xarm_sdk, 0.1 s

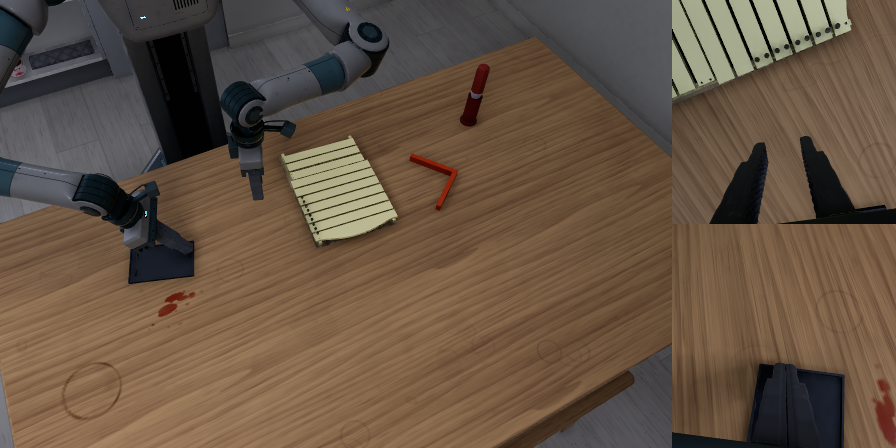R 594 -177 23, 16 47 -86, 95 -33 0, 0. L 576 21 118, 0 1 -100, 94 -34 0, 36. Base. Camera 1363 -198 1133, -50 27 -82, 46 89 2
right.set_servo_cartesian([594.0, -177.5, 22.9, -180.0, -30.1, 70.9])
right.set_gripper_position(0)
left.set_servo_cartesian([575.7, 21.2, 117.7, -179.9, -0.3, 70.4])
left.set_gripper_position(240)
base.move(0.0, 0.0, 0.0)

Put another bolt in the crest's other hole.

right.set_servo_cartesian([595.3, -177.4, 28.7, -181.0, -30.0, 72.5])
right.set_gripper_position(60)
left.set_servo_cartesian([575.7, 21.4, 115.3, -180.0, -0.2, 70.6])
